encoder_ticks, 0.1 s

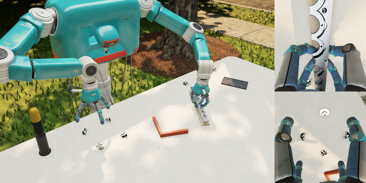R joints 64 61 -79 128 72 -79 -8, 331 -221 129, 0 0 -100, 0 100 0, 126, tips 0 -73 123, 72 0 123, 0 72 123, -72 0 123. L joints 45 50 -59 85 -114 78 -41, 471 313 25, 0 0 -100, 13 -99 0, 28, tips 0 22 120, 19 0 119, 0 -19 119, -22 0 120. Torso joints 484. Base. Camera 1072 -571 734, -67 53 -53, 62 79 0
2772,2739,1154,3509,2871,1151,1956,126,0,-73,123,72,0,123,0,72,123,-72,0,123,2561,2615,1381,3020,747,2932,1579,28,0,22,120,19,0,119,0,-19,119,-22,0,120,484,0,0,2048

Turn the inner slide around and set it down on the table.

2771,2740,1154,3511,2870,1151,1959,126,0,-73,123,72,0,123,0,72,123,-72,0,123,2563,2621,1384,3029,750,2937,1581,13,0,9,114,0,-1,109,-4,1,108,2,-1,107,484,0,0,2048
